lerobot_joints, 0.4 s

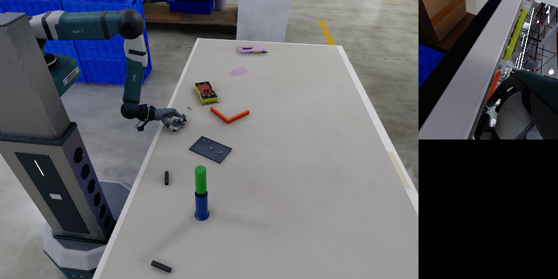R joints 76 81 115 -90 -71, 156 -485 768, -38 -83 -41, 89 -44 8, 7, tips 17 31 106, 18 63 108, 6 43 74. Torso joints 710. Base. Camera -795 -724 1551, 74 10 -66, 13 -99 0
{"j1.pos": 75.6, "j2.pos": 80.9, "j3.pos": 115.4, "j4.pos": -89.9, "j5.pos": -71.2, "grip.pos": 7, "thumb_x.pos": 17.1, "thumb_y.pos": 31.4, "thumb_z.pos": 105.8, "index_x.pos": 17.6, "index_y.pos": 63.1, "index_z.pos": 108.2, "middle_x.pos": 6.3, "middle_y.pos": 43.3, "middle_z.pos": 74.1, "t1.pos": 710.3, "forward.pos": 0.0, "left.pos": 0.0, "turn_left.pos": 0.0}

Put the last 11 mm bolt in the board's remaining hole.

{"j1.pos": 75.6, "j2.pos": 81.8, "j3.pos": 114.6, "j4.pos": -89.8, "j5.pos": -71.1, "grip.pos": 7, "thumb_x.pos": 18.0, "thumb_y.pos": 31.4, "thumb_z.pos": 106.8, "index_x.pos": 17.6, "index_y.pos": 62.8, "index_z.pos": 108.1, "middle_x.pos": 6.3, "middle_y.pos": 43.3, "middle_z.pos": 74.3, "t1.pos": 710.3, "forward.pos": 0.1, "left.pos": 0.0, "turn_left.pos": 0.0}
